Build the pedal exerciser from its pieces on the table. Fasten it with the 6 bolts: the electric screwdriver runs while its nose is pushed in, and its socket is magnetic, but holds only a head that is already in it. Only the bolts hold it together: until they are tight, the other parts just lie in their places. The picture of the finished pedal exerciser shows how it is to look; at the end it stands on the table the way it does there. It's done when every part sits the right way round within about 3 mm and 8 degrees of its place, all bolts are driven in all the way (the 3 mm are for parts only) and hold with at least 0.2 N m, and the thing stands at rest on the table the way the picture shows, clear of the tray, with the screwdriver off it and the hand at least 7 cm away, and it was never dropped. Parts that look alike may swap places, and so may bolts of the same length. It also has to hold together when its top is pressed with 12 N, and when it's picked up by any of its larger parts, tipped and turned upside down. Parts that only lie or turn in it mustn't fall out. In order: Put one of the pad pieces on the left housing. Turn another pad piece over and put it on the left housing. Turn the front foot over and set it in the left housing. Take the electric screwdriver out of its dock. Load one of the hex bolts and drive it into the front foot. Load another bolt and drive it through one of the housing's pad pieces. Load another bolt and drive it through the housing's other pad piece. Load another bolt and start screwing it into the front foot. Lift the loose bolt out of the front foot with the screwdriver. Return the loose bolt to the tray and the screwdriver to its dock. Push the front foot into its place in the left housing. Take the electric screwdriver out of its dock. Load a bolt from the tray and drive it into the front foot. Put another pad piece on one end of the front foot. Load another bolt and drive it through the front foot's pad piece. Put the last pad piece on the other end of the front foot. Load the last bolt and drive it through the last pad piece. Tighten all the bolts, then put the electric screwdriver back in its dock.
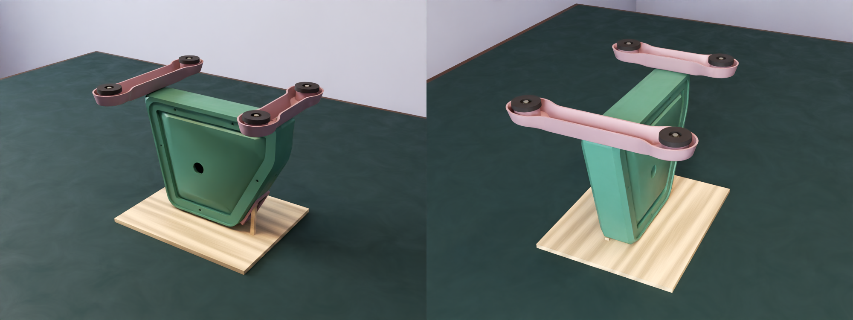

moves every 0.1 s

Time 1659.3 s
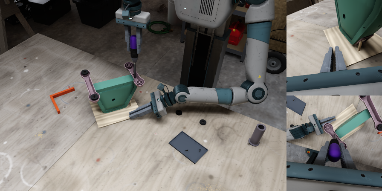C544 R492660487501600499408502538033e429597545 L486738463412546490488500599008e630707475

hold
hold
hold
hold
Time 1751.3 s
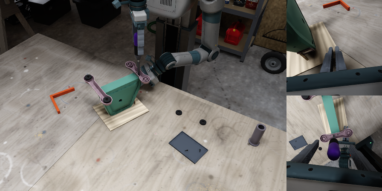C544 R496659492500600494479506597100e420586533 L480738506422558476471500596008e598719573

hold
hold
hold
hold
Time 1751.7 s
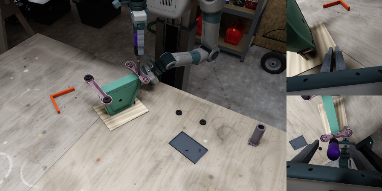C544 R496659492501600494479506597100e420586533 L480738506422558476471500596008e598719573

hold
hold
hold
hold
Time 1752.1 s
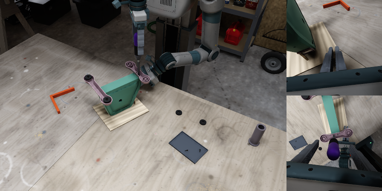C544 R496659492500600494479506597100e420586533 L480738506422558476471500596008e598719573

hold
hold
hold
hold
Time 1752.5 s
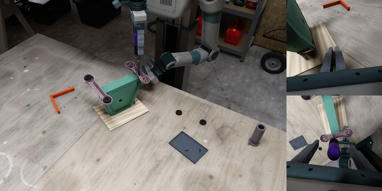C544 R496659492500600494479506597100e420586533 L480738506422558476471500596008e598719573

hold
R500500501500500500462
R500500500
R501501500
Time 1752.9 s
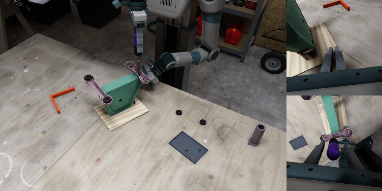C544 R496659492500600494479506597062e420586533 L480738506422558476471500596008e598719573

R501501499
R501501499501500501500
hold
hold
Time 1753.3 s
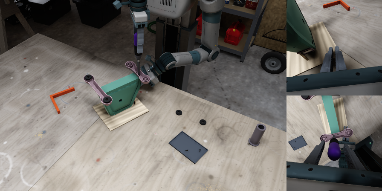C544 R497660492500600495478505598062e420586532 L480738506422558476471500596008e598719573

R500500500500500500500
hold
R500500501500500500460
R500499501500500500460
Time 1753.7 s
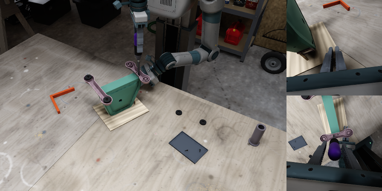C544 R497660492500600495478505598050e421586532 L480738506422558476471500596008e598719573

R500499501500500500460
R500499501500500500490
R500499501501500500490
R500499501501500500490
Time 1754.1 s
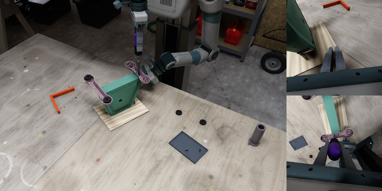C544 R497660492500600494478506597033e420586532 L480738506422558476471500596008e598719573

hold
hold
hold
hold
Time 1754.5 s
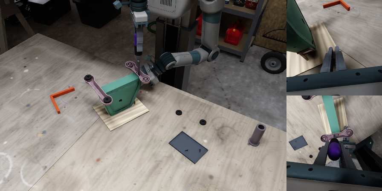C544 R497660492500600494479506597033e421586532 L480738506422558476471500596008e598719573

hold
hold
hold
hold
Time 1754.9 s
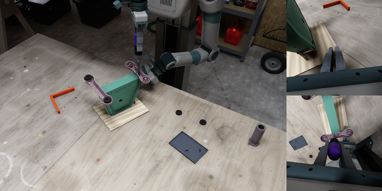C544 R497660492500600494478506598033e420586532 L480738506422558476471500596008e598719573

hold
hold
hold
hold
